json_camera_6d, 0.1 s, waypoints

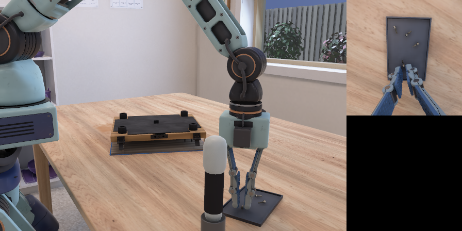R 146 174 720, 1 97 23, 95 6 -30, 11. Base. Camera 375, -1 -97 -24
{"arm": {"position": [0.146, 0.174, 0.720], "rotation": [0.301, -0.226, 0.926, 0.953, 0.060, -0.296], "gripper": 0.011}, "base": [0.000, 0.000, 0.000]}

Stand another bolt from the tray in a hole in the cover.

{"arm": {"position": [0.147, 0.181, 0.722], "rotation": [0.310, -0.225, 0.924, 0.951, 0.058, -0.305], "gripper": 0.011}, "base": [0.000, 0.000, 0.000]}
